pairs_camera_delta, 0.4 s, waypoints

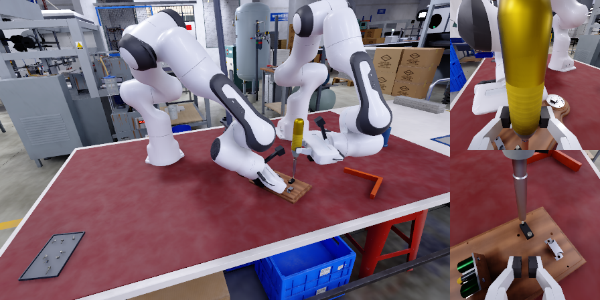R 196 104 837, 81 39 44, 28 41 -87, 8. L 257 -10 805, -100 5 1, -1 -44 90, 34. Camera 519, -6 -90 -44

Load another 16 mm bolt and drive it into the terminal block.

R: position x=+0 y=+0 z=+0 grip=+1 | L: position x=+0 y=+3 z=+2 rotation rx=+0.0 ry=+0.4 rz=-0.6 grip=-34
